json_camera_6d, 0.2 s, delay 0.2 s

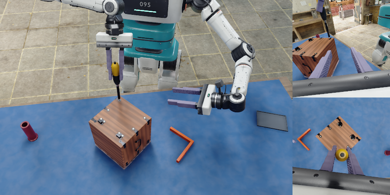R -118 -82 999, -2 92 40, -100 -3 1, 30. L 115 -7 1092, -91 -10 41, 35 -73 59, 60. Base. Camera 1091, 1 -63 -78
{"right": {"position": [-0.118, -0.082, 0.999], "rotation": [-0.022, 0.398, -0.917, -1.000, -0.026, 0.013], "gripper": 0.030}, "left": {"position": [0.115, -0.007, 1.092], "rotation": [-0.240, -0.681, -0.692, 0.347, -0.726, 0.594], "gripper": 0.060}, "base": [0.000, 0.000, 0.000]}

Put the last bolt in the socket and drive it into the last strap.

{"right": {"position": [-0.118, -0.080, 1.004], "rotation": [-0.022, 0.398, -0.917, -1.000, -0.026, 0.013], "gripper": 0.000}, "left": {"position": [0.115, -0.007, 1.092], "rotation": [-0.240, -0.680, -0.692, 0.347, -0.726, 0.593], "gripper": 0.060}, "base": [0.000, 0.000, 0.000]}
